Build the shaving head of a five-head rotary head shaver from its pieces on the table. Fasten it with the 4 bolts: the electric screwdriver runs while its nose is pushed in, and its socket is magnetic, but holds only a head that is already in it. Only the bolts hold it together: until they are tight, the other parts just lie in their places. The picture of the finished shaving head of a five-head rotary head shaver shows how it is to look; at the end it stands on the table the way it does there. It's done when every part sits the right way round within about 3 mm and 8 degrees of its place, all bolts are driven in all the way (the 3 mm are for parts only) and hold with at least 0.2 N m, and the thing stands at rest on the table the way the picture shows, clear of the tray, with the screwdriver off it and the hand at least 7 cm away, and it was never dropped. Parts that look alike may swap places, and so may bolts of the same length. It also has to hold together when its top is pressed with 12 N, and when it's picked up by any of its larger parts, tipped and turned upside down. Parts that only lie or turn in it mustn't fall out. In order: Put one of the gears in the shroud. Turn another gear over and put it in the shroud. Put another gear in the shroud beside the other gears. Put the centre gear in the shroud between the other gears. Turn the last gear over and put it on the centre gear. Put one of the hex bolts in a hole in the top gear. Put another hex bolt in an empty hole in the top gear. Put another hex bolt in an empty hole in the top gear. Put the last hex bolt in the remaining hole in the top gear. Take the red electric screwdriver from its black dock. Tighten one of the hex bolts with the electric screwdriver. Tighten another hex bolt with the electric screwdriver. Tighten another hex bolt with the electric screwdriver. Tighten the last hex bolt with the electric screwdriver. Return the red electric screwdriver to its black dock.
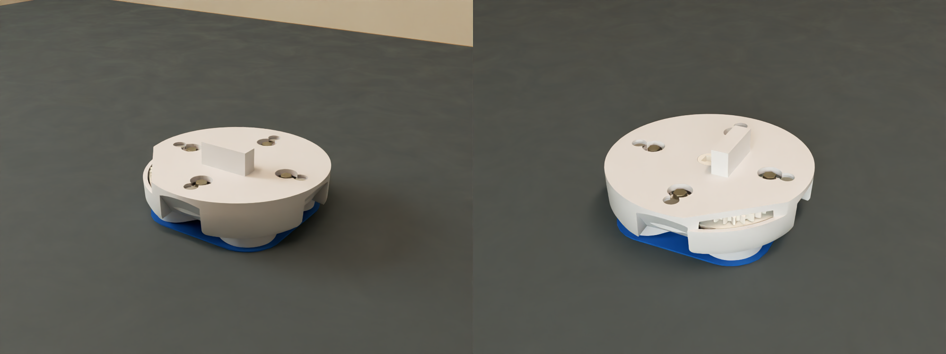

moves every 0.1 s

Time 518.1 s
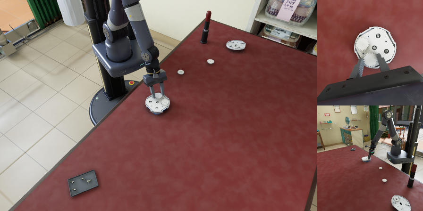C552 R500734449517593466411500454041e465604499

R499502499
R500502499
hold
hold
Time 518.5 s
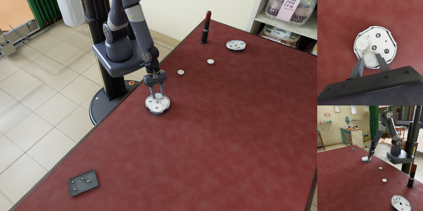C552 R500735449517593466411500454041e466605498

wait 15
R499500499500500500514
R499499499500500500504
hold
hold
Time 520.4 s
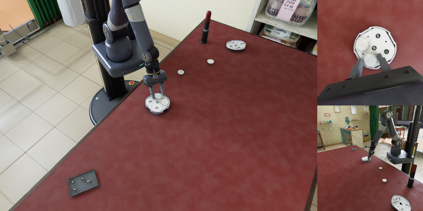C552 R500734448517593466411500454045e465605498

hold
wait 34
R500499500
R500497500
R500494500
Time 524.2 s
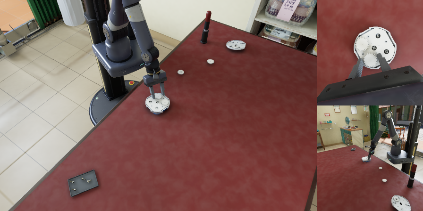C552 R500734448517593466411500454045e465604498

R500488501
R502482503500500500513
R507480508501502500500
R514482514502503500500
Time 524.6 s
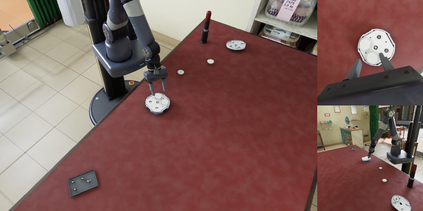C552 R501727450517593467411500455058e462601504

R523488521503504501500
R529493527504505501500
R533498530505506501500
R535501532505506501500
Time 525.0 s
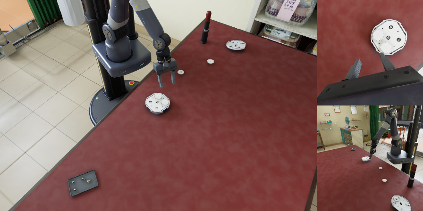C552 R513724461513595471407501462058e466601510

R536502533505506501500
R535502533505506500500
R535503533506507500500
R535503534506507501500
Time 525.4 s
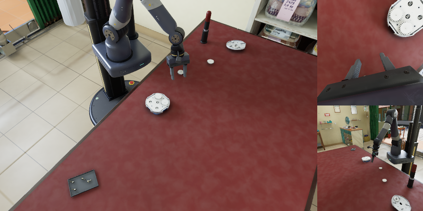C552 R529725475509597476404502472058e475604513

R536503534505506501500
R535502534505506501500
R535502534506506500500
R535501533506506500500
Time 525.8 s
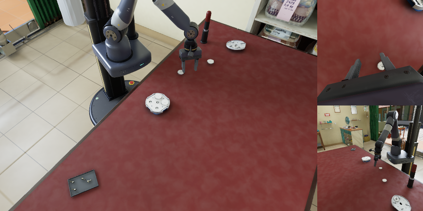C552 R545726490505598483402502481058e485608517

R534501533505507501500
R534502534505507501500
R535502533505506501500
R536502533506506500500
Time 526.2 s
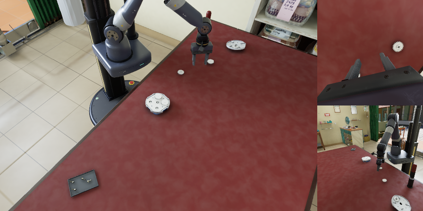C552 R561727505502599490400501492058e496614521

R535502533506506500500
R533501532505506501500
R529501528504505501500
R523501522503504500500
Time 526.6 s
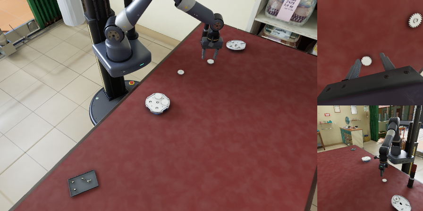C552 R576728519499600497400499501058e505623525

R515501514503503500500
R508500508502502500500
R503499503
hold
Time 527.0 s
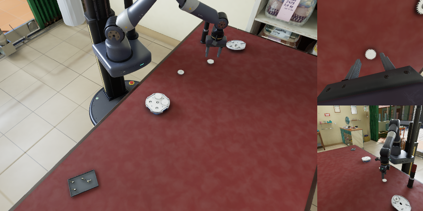C552 R581728523499600500400499504058e508626527

hold
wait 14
R499500500500500500494
R499504500
R499510501500500499500
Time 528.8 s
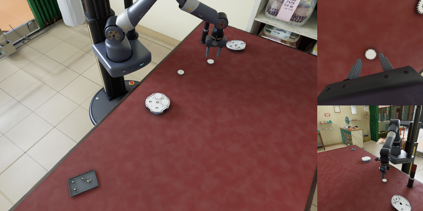C552 R581729523499600500400499504052e509626527

R499517503
R498522503
R498521502
R498515501
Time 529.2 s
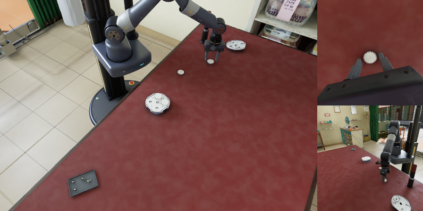C552 R580738524500600500400500504052e512630527

R499508501
R499504500
hold
hold
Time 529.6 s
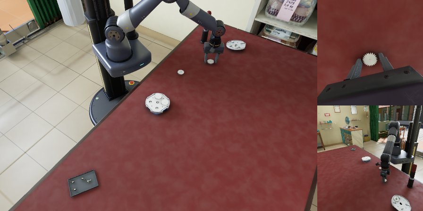C552 R580740524500600500400500504052e512631527

R499499500500500499460
R499500500500500499460
R499500500500500500460
R499499500500500501490
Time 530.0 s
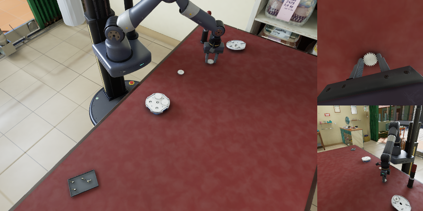C552 R580740524501600500400501504041e512631527

R499499500500500500490
R499499500500500499490
hold
hold
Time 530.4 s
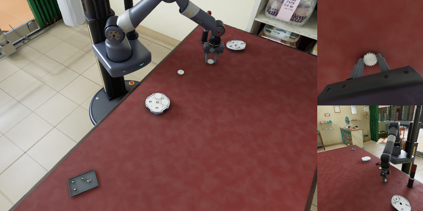C552 R580740524501600500400501504041e512630527

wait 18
R499496500
R499492500
R499486499
R499480498
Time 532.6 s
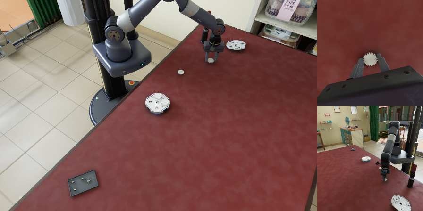C552 R580737524501600500400501504041e511629527

R495477494
R489478489
R481482481500500501500
R475488474
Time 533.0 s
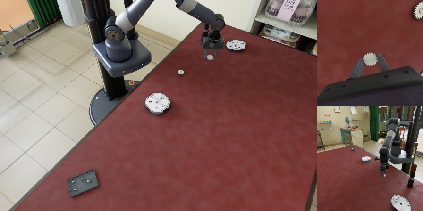C552 R576728519500600500400500504041e505623525

R471493467
R468496464
R466498463
R465498462
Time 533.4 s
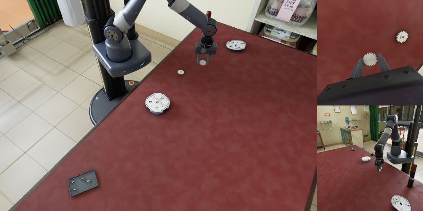C552 R562726504500600500400500504041e497616518

R466498462
R466497462
R467497463
R466497462499501501500
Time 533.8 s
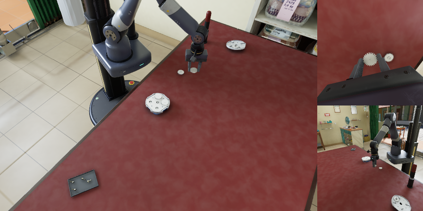C552 R547726487500600500400500504041e488611511

R467498462
R466498462
R466497462
R466497463
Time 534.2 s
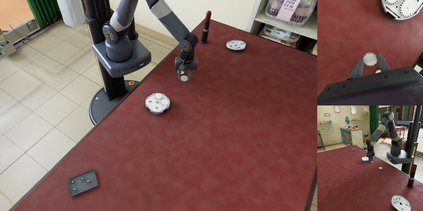C552 R533725470500600500400500504041e481609504

R466498462
R465498461500500501500
R465499462
R466499462499500501500
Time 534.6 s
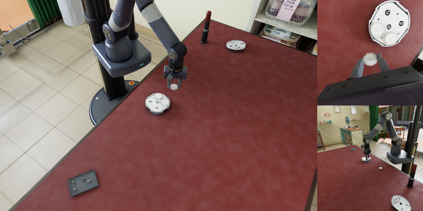C552 R518724454499600500400499504041e474608497

R466498462
R467497462
R470499466
R473502469
